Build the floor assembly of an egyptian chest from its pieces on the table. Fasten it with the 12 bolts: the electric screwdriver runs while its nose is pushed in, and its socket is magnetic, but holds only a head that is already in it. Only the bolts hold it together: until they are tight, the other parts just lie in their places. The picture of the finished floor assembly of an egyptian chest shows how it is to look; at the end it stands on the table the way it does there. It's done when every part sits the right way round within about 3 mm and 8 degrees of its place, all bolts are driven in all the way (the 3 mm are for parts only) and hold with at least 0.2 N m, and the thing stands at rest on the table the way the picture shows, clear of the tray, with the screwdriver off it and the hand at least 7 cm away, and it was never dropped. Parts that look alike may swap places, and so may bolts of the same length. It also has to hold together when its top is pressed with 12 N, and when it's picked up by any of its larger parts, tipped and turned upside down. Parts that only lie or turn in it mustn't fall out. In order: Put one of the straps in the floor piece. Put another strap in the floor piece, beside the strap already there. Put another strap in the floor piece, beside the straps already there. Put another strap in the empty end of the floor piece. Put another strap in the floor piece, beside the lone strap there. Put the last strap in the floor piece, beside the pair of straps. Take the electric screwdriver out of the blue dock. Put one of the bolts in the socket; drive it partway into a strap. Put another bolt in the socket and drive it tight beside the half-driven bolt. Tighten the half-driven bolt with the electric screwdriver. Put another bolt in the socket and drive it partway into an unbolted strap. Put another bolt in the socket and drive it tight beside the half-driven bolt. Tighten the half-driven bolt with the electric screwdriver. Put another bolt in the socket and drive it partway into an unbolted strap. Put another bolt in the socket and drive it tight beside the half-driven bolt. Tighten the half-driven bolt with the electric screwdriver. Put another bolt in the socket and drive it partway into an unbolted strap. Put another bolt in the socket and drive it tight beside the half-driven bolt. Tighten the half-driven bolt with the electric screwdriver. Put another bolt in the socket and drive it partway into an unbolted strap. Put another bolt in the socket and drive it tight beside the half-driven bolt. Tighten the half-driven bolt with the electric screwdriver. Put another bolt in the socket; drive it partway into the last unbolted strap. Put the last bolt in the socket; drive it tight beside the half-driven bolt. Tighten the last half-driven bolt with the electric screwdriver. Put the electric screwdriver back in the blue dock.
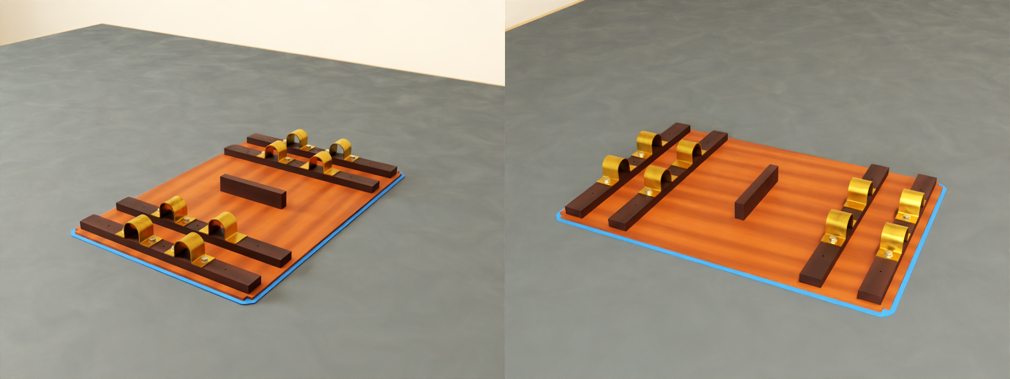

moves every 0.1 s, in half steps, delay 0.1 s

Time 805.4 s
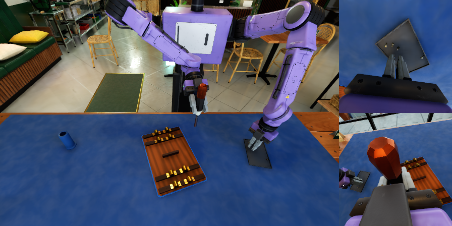C543 R532604363516551416402500482035e455528419 L600655359491599494556500417010e618530408

L511504509500506500500
L510506507
L507508507
L504510504
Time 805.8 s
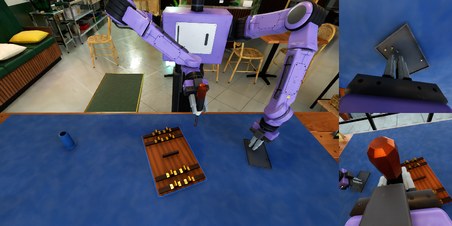C543 R532604363516551416402500482035e455528419 L601656360491599494554500416010e619531409

L501510501
L500508500
L500508500
hold
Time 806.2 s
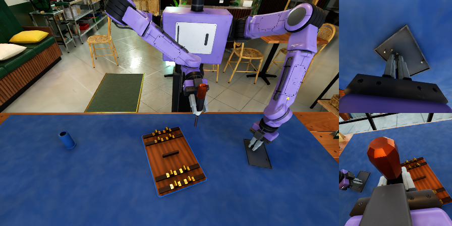C543 R532604363516551416402500482035e455528419 L602658360491599494554500416010e619532408

hold
hold
L500500500500500500497
hold
hold
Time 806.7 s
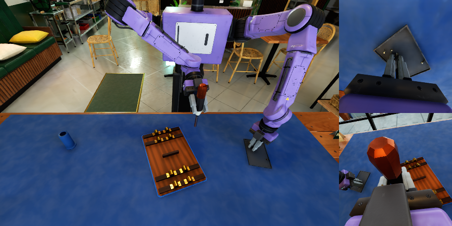C543 R532604363516551416402500482035e455528419 L602658360491599494554500416004e619532408

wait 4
L503500503
hold
L504500504
L504500504
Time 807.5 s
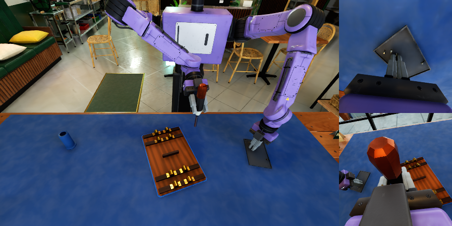C543 R532604363516551416402500482035e455528419 L602659360491599494554500416005e620532408

L504500504
hold
L503502503
L501504501
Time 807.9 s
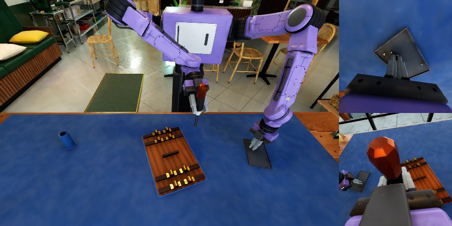C543 R532604363516551416402500482035e455528419 L602659361491599494554500416005e620532408

hold
L500506500
L499508501
L500500500
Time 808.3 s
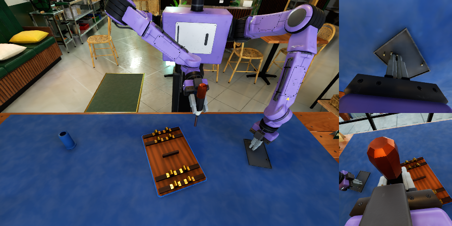C543 R532604363516551416402500482035e455528419 L603659361491599494554500416005e620533408

hold
hold
hold
hold
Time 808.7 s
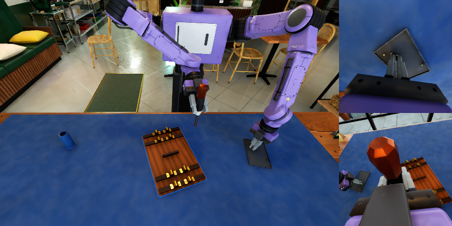C543 R532604363516551416402500482035e455528419 L603659361491599494554500416005e620532408

hold
hold
L499500501500500500497
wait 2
L500500500
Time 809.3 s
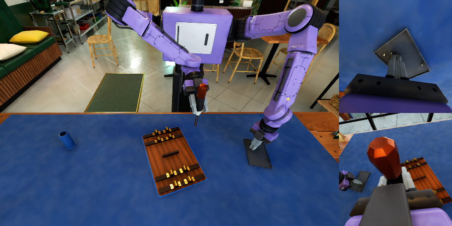C543 R532604363516551416402500482035e455528419 L603659361491599494554500416002e620532408

hold
L500496500500500500509
L500492500
L500484500
L499480501500500500509
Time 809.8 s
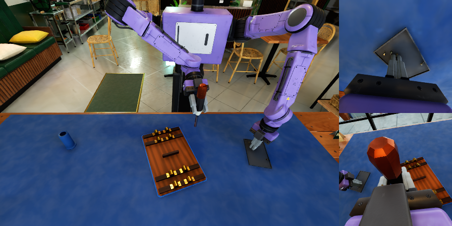C543 R532604363516551416402500482035e455528419 L603658361491599494554500416002e620532409

L500484503
L500490500500500500509
L500496500
hold
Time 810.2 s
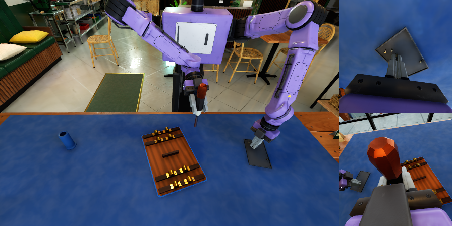C543 R532604363516551416402500482035e455528419 L602656361491599494554500416003e620530409

hold
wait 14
L501492501
L501476501
L496464501501494504500
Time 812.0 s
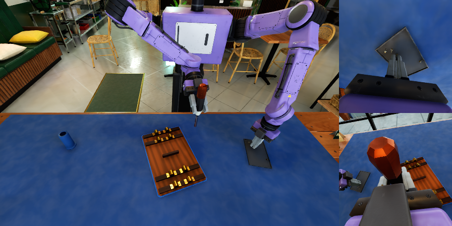C543 R532604363516551416402500482035e455528419 L603655361491599494554500416003e620529410

L484458501501482513500
L472464505504466521500
L459476507507448533500
L450488509510438538500
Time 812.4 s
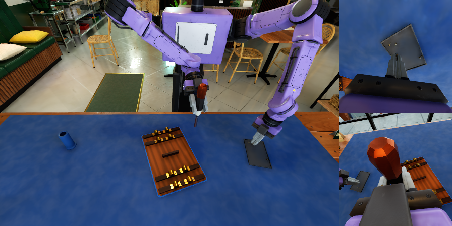C543 R532604363516551416402500482035e455528419 L599648361482598493567507426003e624526413

L446494508514434543500
L445494509518436544500
L448494509522436545500
L449494511525438545500
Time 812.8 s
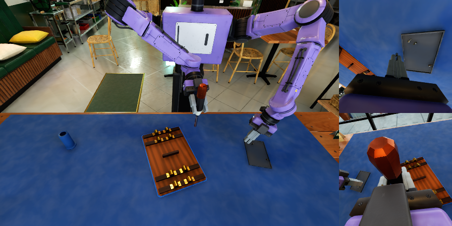C543 R532604363516551416402500482035e455528419 L590647362461592491585532458003e633530416

L450494512528438545500
L450492512531440546500
L449492511535442547500
L450492509538446547500
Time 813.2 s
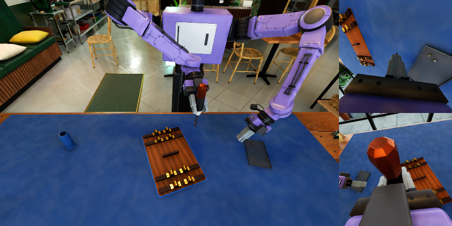C543 R532604363516551416402500482035e455528419 L582646364444582489583556492003e639535418

L450492509541448547500
L450492509543450547500
L449490511545454548500
L450490512548456548500
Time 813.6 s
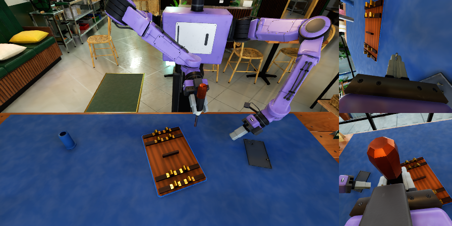C543 R532604363516551416402500482035e455528419 L573645365425565486557574535003e646546421

L450490512550460549500
L450490512553464549500
L452492511556466549500
L455490511558470550500
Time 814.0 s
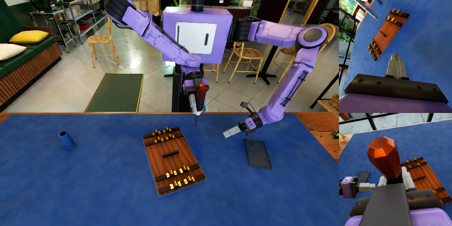C543 R532604363516551416402500482035e455528419 L564644367412546485524569568003e647555421

L455490511559474549500
L453488512560478550500
L452488511562480549500
L453488509560484547500
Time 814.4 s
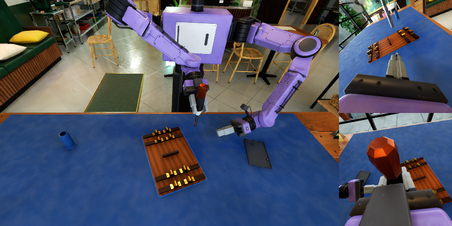C543 R532604363516551416402500482035e455528419 L556642369404524484496543590003e645563420

L453488509558488544500
L450490507551492540500
L445492504542496534500
L439492498531498526500
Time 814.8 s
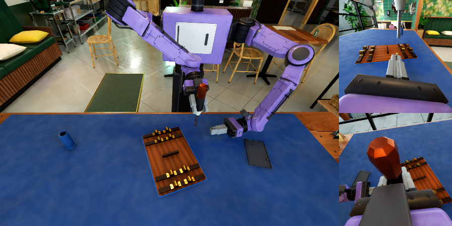C543 R532604363516551416402500482035e455528419 L547640370402505483484511598003e641571417

L432494497521500516500
L429494494511500509500
L428496492
L436496492
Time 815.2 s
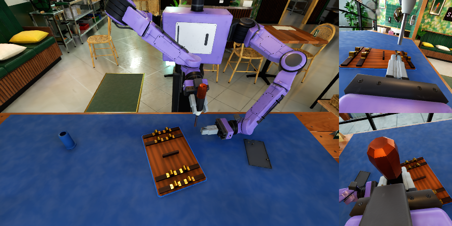C543 R532604363515551416402500482035e455528419 L536639369401499484484500599003e634575413

L451498493
L470500496
L484500498
hold
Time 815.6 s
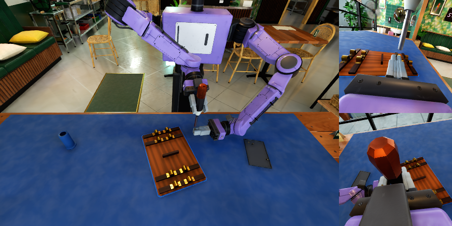C543 R532604363516551416402500482035e455528419 L529639368401499484484500599003e630577411

hold
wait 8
L501498501
L504494501
L504492501
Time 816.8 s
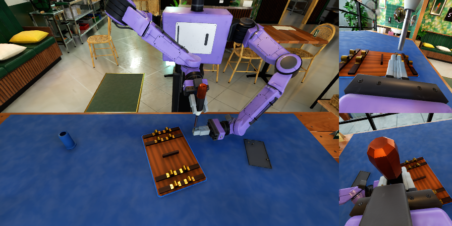C543 R532604363516551416402500482035e455528419 L529639368401499483483500599003e630577411

L504490501
L501488501
L501488501
L500488503
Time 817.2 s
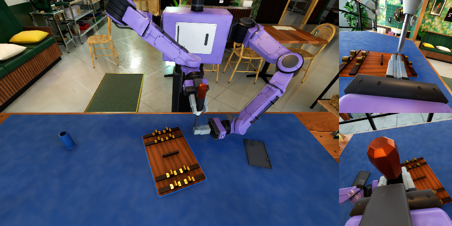C543 R532604363516551416402500482035e455528419 L529637368401499483483500599003e632575411

L500488503
L501490501
L501490501500500500509
L501492501
